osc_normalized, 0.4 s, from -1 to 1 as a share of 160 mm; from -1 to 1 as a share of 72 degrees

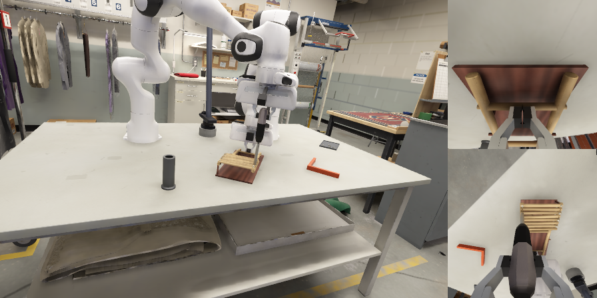R 578 4 249, -2 0 -100, -61 -79 1, 27. L 355 92 36, 19 -15 -97, 61 79 0, 2. Camera 1292 -425 406, -87 36 -33, 35 93 10

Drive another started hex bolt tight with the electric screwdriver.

[0.003, -0.004, -0.017, 0.000, 0.000, 0.000, 1.00, 0.000, 0.000, 0.000, 0.000, 0.000, 0.000, 0.85]
